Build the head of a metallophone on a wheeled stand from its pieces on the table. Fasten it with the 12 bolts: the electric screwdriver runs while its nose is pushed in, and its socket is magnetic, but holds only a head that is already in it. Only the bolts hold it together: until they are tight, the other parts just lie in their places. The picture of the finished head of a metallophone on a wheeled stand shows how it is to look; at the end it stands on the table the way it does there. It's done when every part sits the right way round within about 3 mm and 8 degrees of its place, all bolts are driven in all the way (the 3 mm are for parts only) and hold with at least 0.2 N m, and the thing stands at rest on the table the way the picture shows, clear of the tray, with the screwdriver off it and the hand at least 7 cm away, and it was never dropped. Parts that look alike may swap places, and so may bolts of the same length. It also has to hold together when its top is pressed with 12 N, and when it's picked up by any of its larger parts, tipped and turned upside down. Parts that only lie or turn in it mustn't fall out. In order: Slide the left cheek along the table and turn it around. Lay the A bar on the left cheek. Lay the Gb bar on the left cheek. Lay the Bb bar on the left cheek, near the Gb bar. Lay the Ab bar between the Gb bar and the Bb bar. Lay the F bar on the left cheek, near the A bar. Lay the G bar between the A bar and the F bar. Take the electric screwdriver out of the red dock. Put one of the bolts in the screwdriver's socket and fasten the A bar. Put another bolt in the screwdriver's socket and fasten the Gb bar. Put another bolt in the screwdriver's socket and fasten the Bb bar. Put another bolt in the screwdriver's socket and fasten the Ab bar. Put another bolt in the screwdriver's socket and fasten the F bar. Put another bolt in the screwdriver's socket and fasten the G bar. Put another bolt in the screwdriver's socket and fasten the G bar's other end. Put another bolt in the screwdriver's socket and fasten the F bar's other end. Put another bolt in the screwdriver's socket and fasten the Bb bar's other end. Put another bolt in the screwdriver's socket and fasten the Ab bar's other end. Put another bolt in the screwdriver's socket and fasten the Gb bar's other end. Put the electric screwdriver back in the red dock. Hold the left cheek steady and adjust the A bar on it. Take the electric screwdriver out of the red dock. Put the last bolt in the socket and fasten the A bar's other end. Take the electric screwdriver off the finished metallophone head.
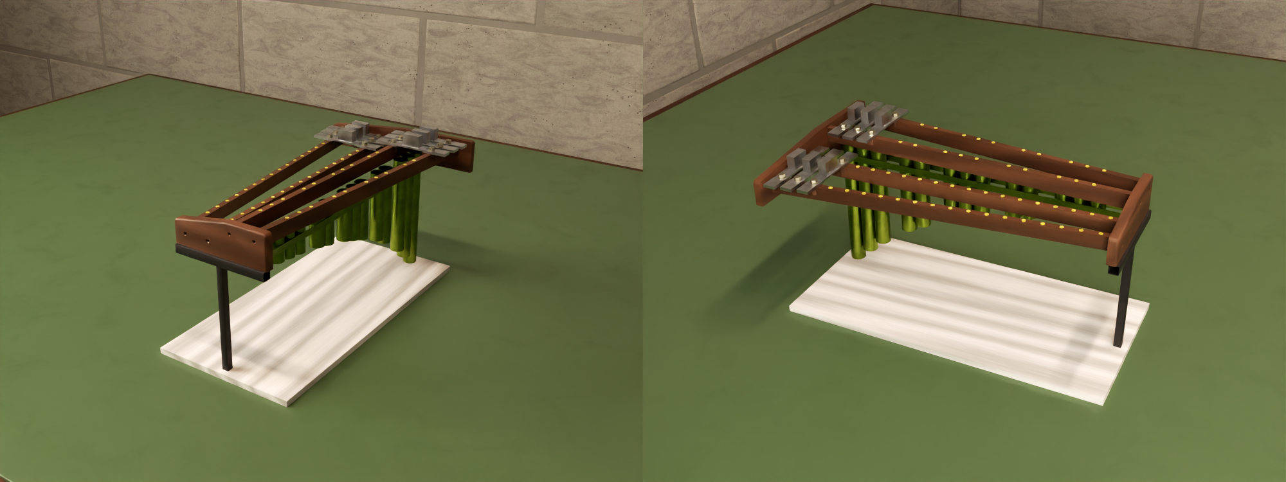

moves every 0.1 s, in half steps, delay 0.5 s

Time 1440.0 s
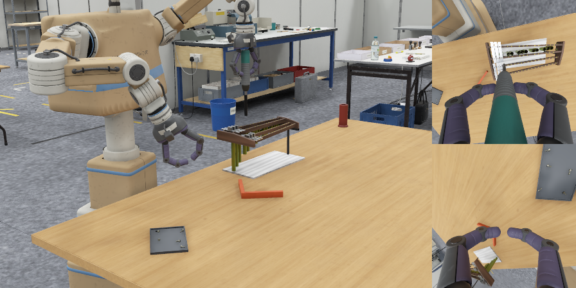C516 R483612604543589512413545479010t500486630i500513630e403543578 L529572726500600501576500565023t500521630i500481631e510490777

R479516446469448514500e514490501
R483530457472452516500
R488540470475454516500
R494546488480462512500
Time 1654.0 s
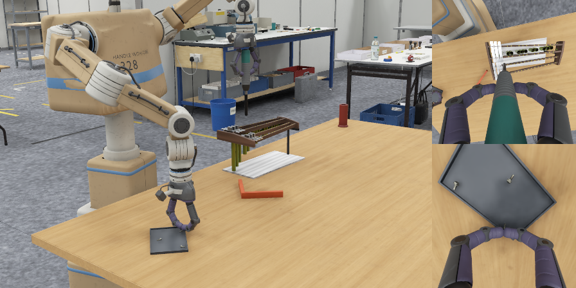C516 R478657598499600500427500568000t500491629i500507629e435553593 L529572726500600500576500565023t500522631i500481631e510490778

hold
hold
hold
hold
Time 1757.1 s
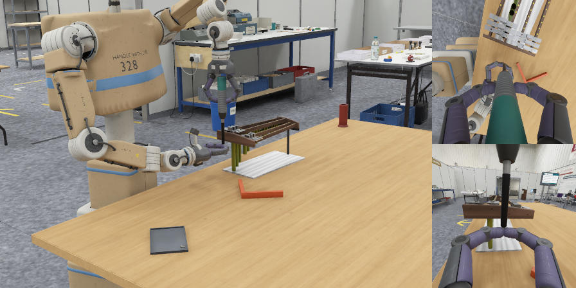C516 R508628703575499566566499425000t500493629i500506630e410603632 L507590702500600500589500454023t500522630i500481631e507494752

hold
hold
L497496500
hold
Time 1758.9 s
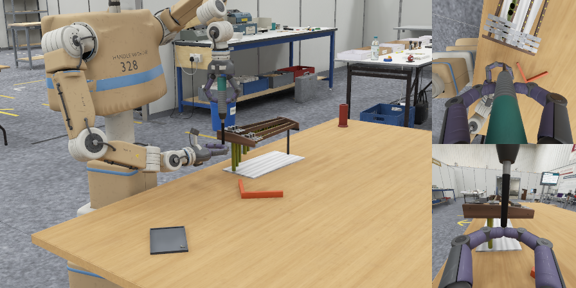C516 R508628703575499566566499425000t500493629i500506630e410603632 L507590702501600500595500468023t500522630i500481631e507494752

L499496502500460500500
L499496502500460500500
L499496502500462500500e503504500
L499496502500460500500
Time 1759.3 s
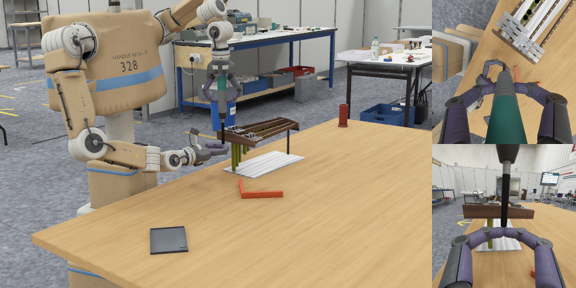C516 R508628703575500566566499425000t500493629i500506630e410603632 L508590702500600500600500497023t500522630i500481631e509496752

L499496502500460500500
L497496500500460500500
L497496500500460500500
L499496502498462499500
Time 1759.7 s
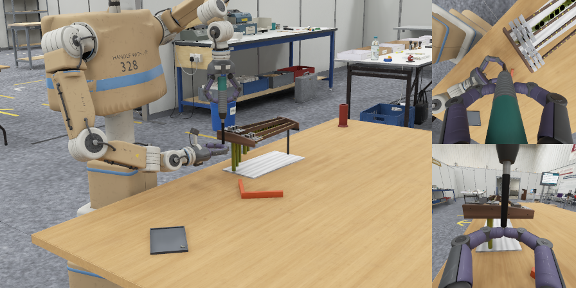C516 R508628703575500566566499425000t500493629i500506630e410603632 L508590702500600501596500530023t500522630i500481631e510497752

L499496502498476499500
L498496503500490500500
hold
hold
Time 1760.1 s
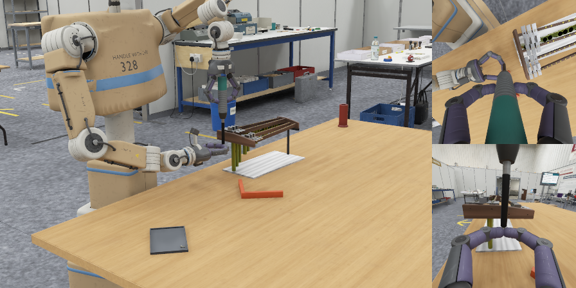C516 R508628703575500566566499425000t500493629i500506630e410603632 L508590702500600501584500554023t500522630i500482631e511499753

hold
hold
hold
hold
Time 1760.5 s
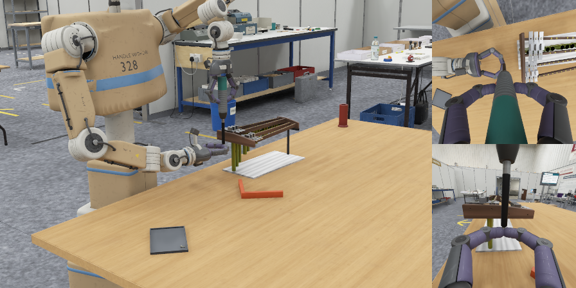C516 R508628703575500566566499425000t500493629i500506630e410603632 L508590702500600500576500565023t500522630i500481631e511499753

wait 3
L497496500500508500500
L497498500500524500500e494492495
L497498500500536500500
L497496500500540500500
L497496500500540500500
L499496502500540500500
L498496503498540499500
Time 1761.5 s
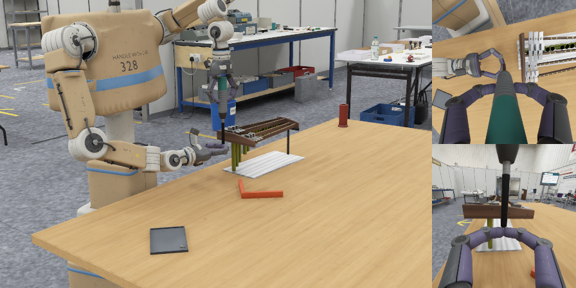C516 R508628703575500566566499425000t500493629i500506630e410603632 L508590702500600500579500562023t500522630i500481631e511499753

L496496502498540499500
L497496500500540500500
L497496500500540500500
Rt500504497i500492494 L499496502500540500500
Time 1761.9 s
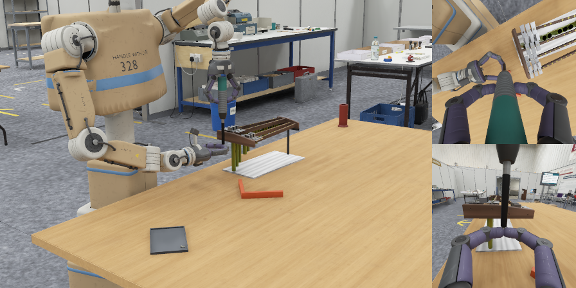C516 R508628703575500566566499425000t500493629i500506630e410603632 L508590702500600501593500537023t500522630i500481631e510497752

L499496502500540500500
Rt500505497i500491494 L497496500500538500500e491490495
L496496502500538500500
L498496503500540500500
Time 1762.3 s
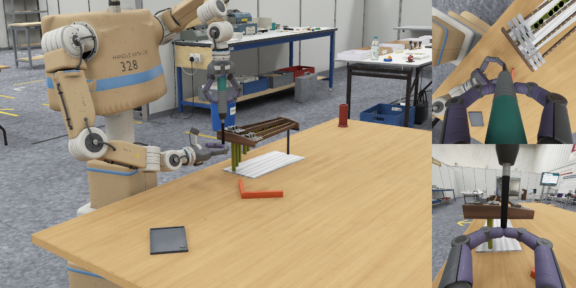C516 R508627703575499566566499425000t500493629i500506630e410603632 L508591702500600500600500508023t500522630i500481631e509497752

Rt500504498i500492495 L499496502500540500500
Rt500502499i500496497 L499496502500540500500
Ri500495497 L497496500498540499500
Rt500503498i500495496 L497496500498530499500
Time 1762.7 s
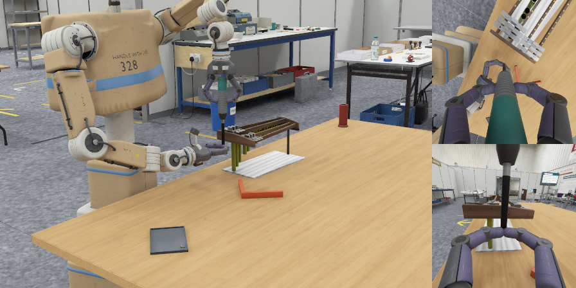C516 R508628703575500566566499425000t500493629i500505630e410603632 L507591702500600500597500475023t500522630i500482631e508495752

Ri500494496 L497496500500516500500
Rt500504498i500493495
Ri500492495
Rt500505497i500491494 L499496502
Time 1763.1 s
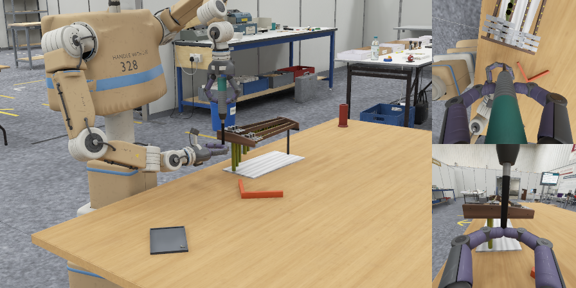C516 R509628703575500566566499425000t500493629i500506630e410603632 L507591702500600500585500448023t500522630i500481631e507494752

hold
hold
hold
hold
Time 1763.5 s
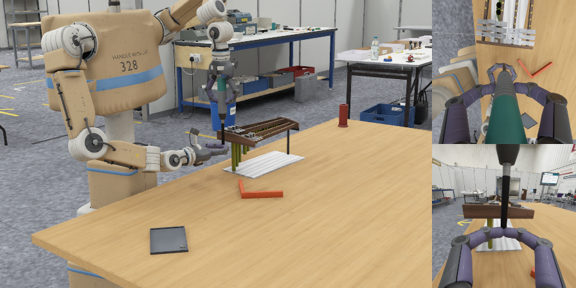C516 R508628703575500566566499425000t500493629i500506630e410603632 L507591702500600500582500442023t500522630i500481631e507494751

hold
hold
Rt500503498i500494496
Rt500501499i500498499
Rt500498500i500502500
Rt500496500i500504500
Rt500494501i500507500
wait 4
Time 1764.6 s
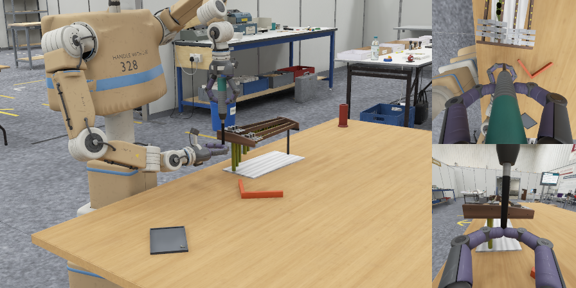C516 R508628703575500566566499425000t500491629i500507630e410603632 L507591702500600500582500442023t500522630i500481631e507494751

hold
L499494502
L499490502
L497488500
L497486500
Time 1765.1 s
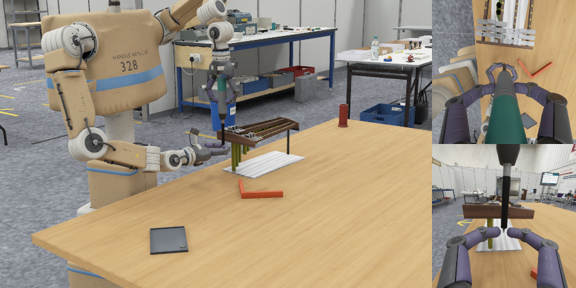C516 R508628703575500566566499425010t500486630i500513630e410603632 L507591702500600500582500442023t500522630i500481631e507494751

L497482500
L497476500
L497472500
L499470502
L498472503
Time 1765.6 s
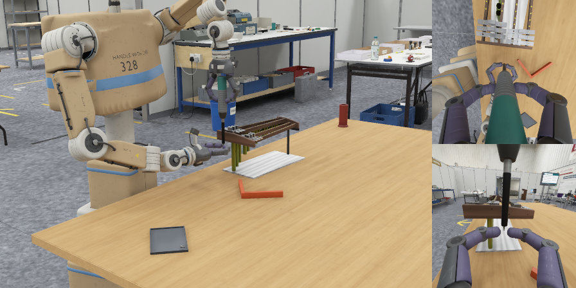C516 R508628703575500566566499425010t500486630i500513630e410603632 L507589702500600500582500442023t500522630i500481631e506493752

hold
L497492500
hold
hold
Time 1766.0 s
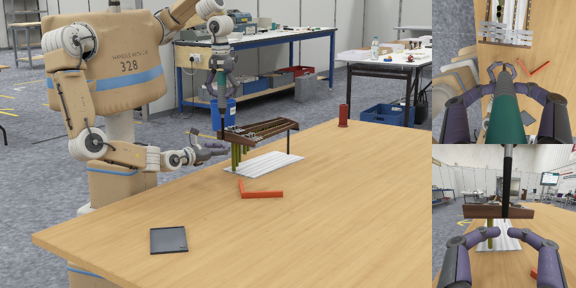C516 R508628703575500566566499425010t500486630i500513630e410603632 L507585701500600500582500442023t500522630i500481631e505490753

hold
hold
hold
hold
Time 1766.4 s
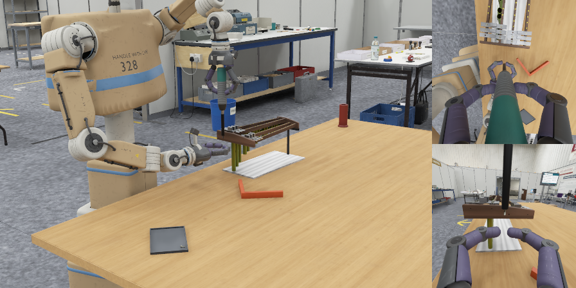C516 R508628703575500566566499425010t500486630i500513630e410603632 L507583701500600500582500442023t500522630i500481631e504489753

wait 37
L498494503500498500500
L498482503500482500500
L498468503500466500500
L497460513500450500500e494484518
L499462527500440500500
L500472543500434500500
R499492502499502502500 L501484554500430500500
R500466503492510507500 L503490561500428500500
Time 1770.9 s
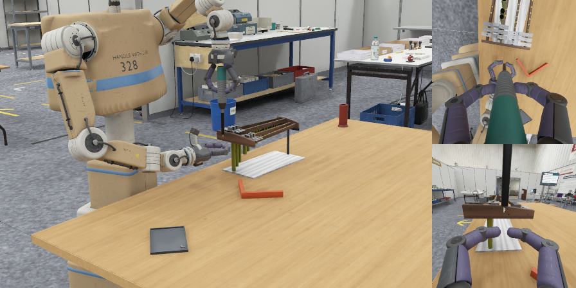C516 R508628703575500566566499425010t500486630i500513630e410603632 L507579702500600500590500457023t500522630i500481631e504488755

R502434504485520513500 L503494561500428500500e513502555
R512412507478526521500e495502504 L501496561502428501500
R527406511478530528500 L501496561502428501500
R555436520481532534500 L503500555502434501500
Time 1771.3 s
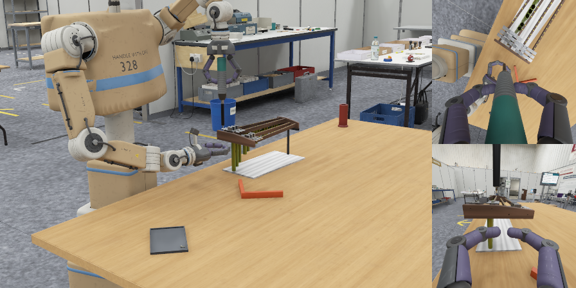C516 R509627703576501565565499424010t500486630i500513630e410603632 L508575712501600500600499505023t500522630i500481631e505487764

R574474525486530535500 L502506550500438500500
R560508524490522530500 L503516532500446500500
R530526513494514521500 L502522514503458500500
R508522503497508510500e518494516 L497522500503478500500
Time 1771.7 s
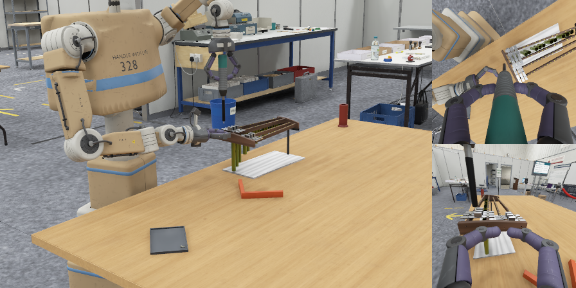C516 R512612704584519550552497415010t500486630i500513630e409604633 L509574723500600500587500549023t500522630i500481631e508488776

L495516496
L496508499
L497500500500500500500
hold
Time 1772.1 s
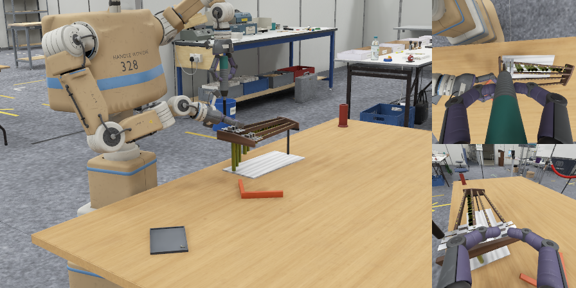C516 R524613708585541534537499407010t500486630i500513630e421602648 L510579731500600500560500580023t500522630i500481631e510491782

hold
hold
hold
hold
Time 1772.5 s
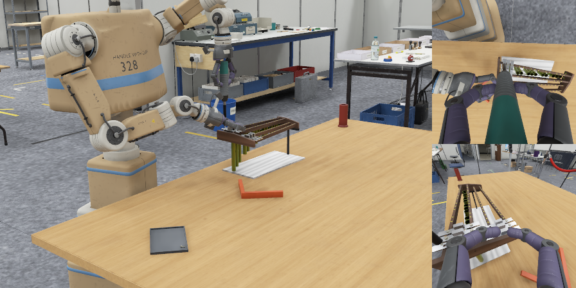C516 R524613708585542533537499407010t500486630i500513630e422602648 L510581730500600500559500581023t500522630i500481631e512493782

hold
hold
hold
hold
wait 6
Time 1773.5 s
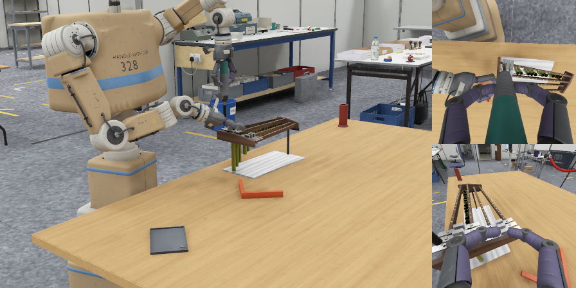C516 R524613708585541533537499407010t500486630i500513630e422602648 L510581730500600500559500580023t500522630i500481631e512493782

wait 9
L497498498
L497502498e499500494
L497504498
L497504498
hold
hold
hold
hold
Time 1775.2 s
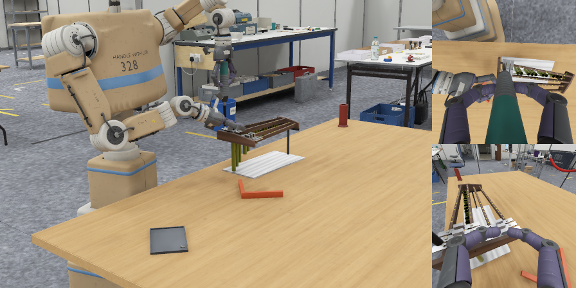C516 R524613708585542533537499407010t500486630i500513630e422602648 L510582730500600500559500580023t500522630i500481631e512493781

hold
hold
hold
hold
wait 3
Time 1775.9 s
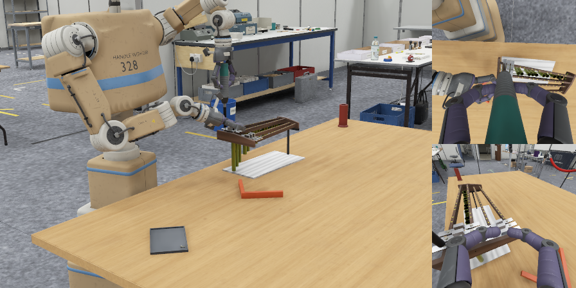C516 R524613708585541533537499407010t500486630i500513630e422602648 L510583730500600500559500580023t500522630i500481631e512493781

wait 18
L497498498
L497500498
L498502499
hold
hold
hold
hold
hold
L496498499
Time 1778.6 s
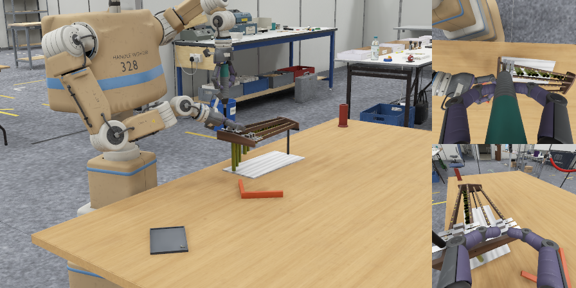C516 R524613708585541533537499407010t500486630i500513630e422602648 L510584730500600500559500580023t500522630i500481631e512493780

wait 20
L498502499
L498506499
L496510499
L496510499
L497510500
L497510500i500521488
L497512500
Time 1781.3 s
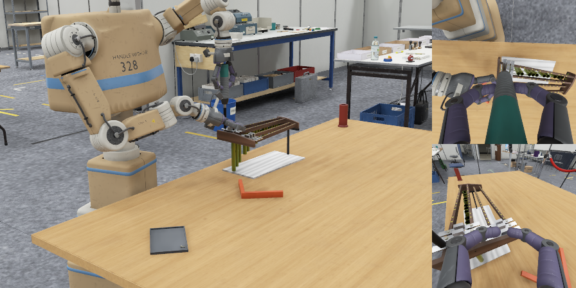C516 R524613708585541533537499407010t500486630i500513630e422602648 L510584730500600500559500580023t500522630i500481630e512494780

hold
L499514502
L499514502
hold
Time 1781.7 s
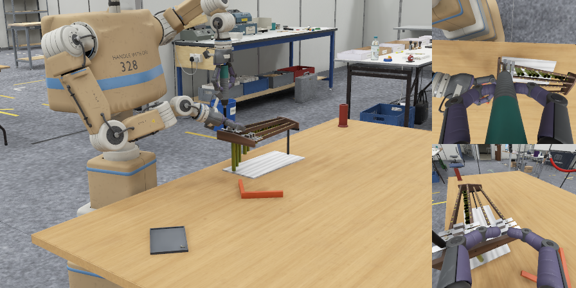C516 R524613708585541533537499407010t500486630i500513630e422602649 L510585730500600500559500580024t500522630i500482630e513494780

hold
L499514502
hold
hold
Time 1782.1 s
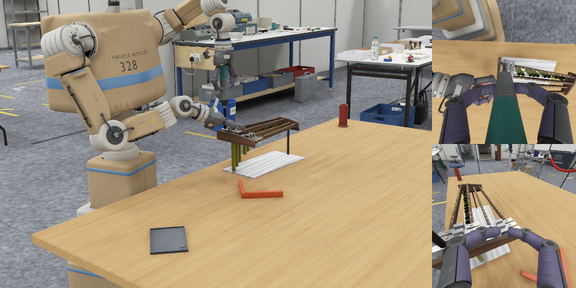C516 R524613708585541533537499407010t500486630i500513630e422602648 L510585730500600500559500580024t500522630i500482630e513495780

L497516500
hold
L498514503
hold
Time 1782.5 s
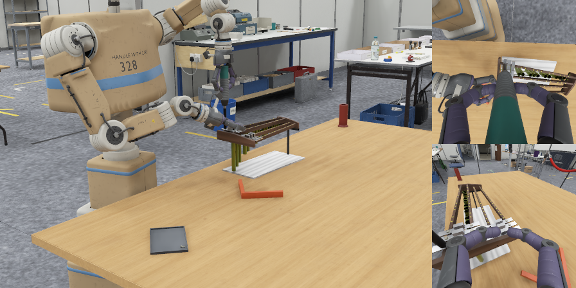C516 R524613708585541533537499407010t500486630i500513630e422602649 L510585729500600500559500580024t500522630i500482630e513495780

hold
L499514502
hold
hold
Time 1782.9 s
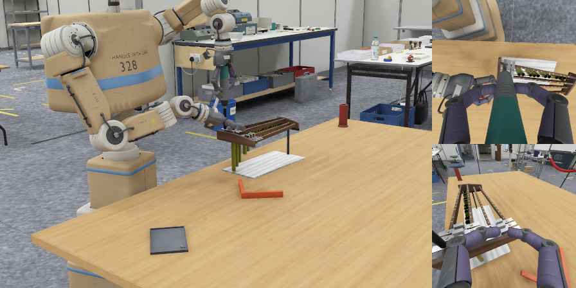C516 R524613708585541533537499407010t500486630i500513630e422602648 L510586729500600501559500580024t500522629i500482630e513495780

L498516503
hold
hold
L499514502
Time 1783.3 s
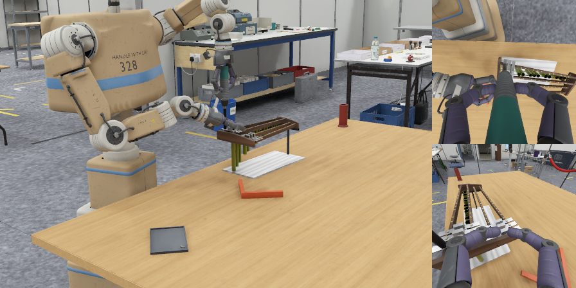C516 R524613708585541533537499407010t500486630i500513630e422602648 L510586729500600500559500580024t500522629i500482630e513495780

hold
hold
hold
L496516502
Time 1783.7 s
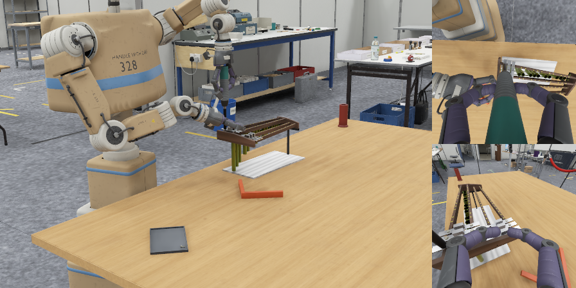C516 R524613708585541533537499407010t500486630i500513630e422602648 L510586730500600500559500580024t500522629i500482630e513495780

hold
hold
L499514502
hold
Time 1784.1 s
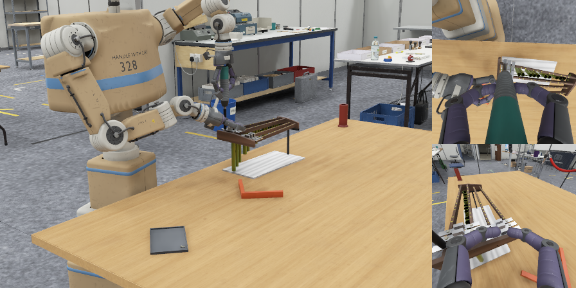C516 R524613708585541533537499407010t500486630i500513630e422602648 L510586729500600500559500581024t500522630i500482630e513495780

hold
hold
L498516503
hold
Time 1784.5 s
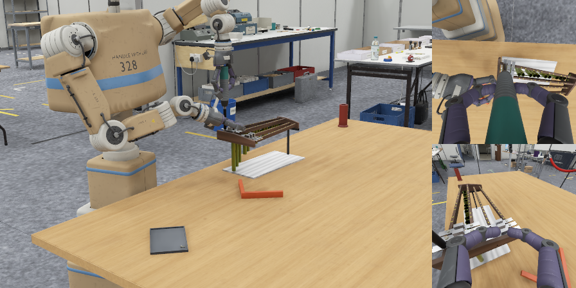C516 R524613708585541533537499407010t500486630i500513630e422602648 L510586729500600500559500581024t500522630i500482630e513495780

hold
hold
hold
hold
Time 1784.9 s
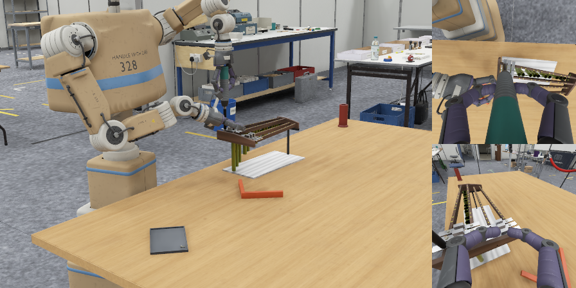C516 R524613708585541533537499407010t500486630i500513630e422602648 L510586729500600500559500580024t500522630i500482630e513495780

Le557620501
hold
L502516504
Li500520489
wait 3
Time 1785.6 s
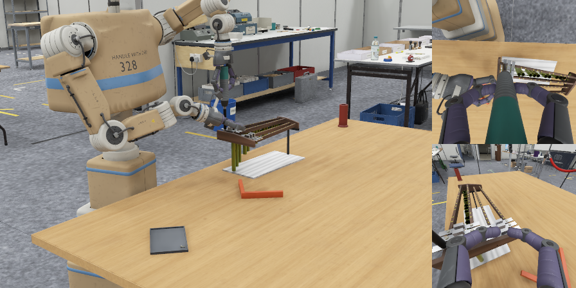C516 R524613708585541533537499407010t500486630i500513630e422602648 L510586729500600500560500580024t500523629i500482630e519508780

hold
hold
hold
hold
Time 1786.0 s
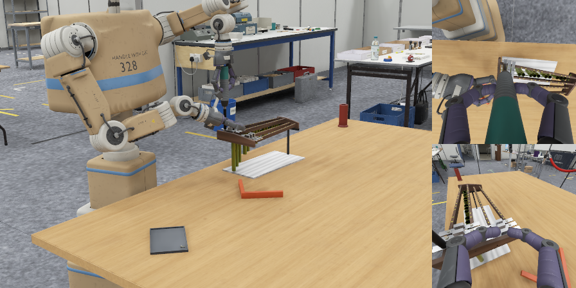C516 R524613708585541533537499407010t500486630i500513630e422602648 L510586729500600500559500580024t500522630i500482630e520509780

hold
hold
L498514503
L498504503
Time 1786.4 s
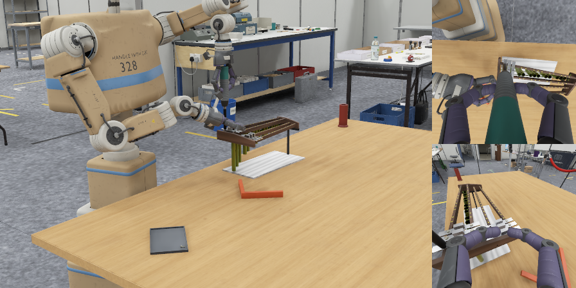C516 R524613708585541533537499407010t500486630i500513630e422602648 L510586729500600500559500580024t500522630i500482630e520509780

L498494503e496486502
L498492503
L499496507500500500500e494486511
L505500514494500505500i500521488e494492531
